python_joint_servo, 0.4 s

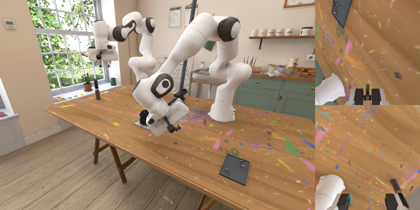R joints 14 -33 -17 147 -10 66 -32, 432 -397 1111, 0 0 -100, 58 -82 0, 47. L joints 9 31 12 108 -28 81 -106, 552 255 878, -39 54 -74, 46 -58 -67, 11. Camera 1137 532 1252, -77 -52 -37, -56 83 0
right.servo_j([0.241, -0.585, -0.305, 2.563, -0.181, 1.146, -0.554])
right.gripper.move(0.047)
left.servo_j([0.162, 0.547, 0.207, 1.888, -0.482, 1.407, -1.858])
left.gripper.move(0.011)

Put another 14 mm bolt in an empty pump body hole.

left.servo_j([0.189, 0.594, 0.332, 1.795, -0.453, 1.476, -2.182])
left.gripper.move(0.000)
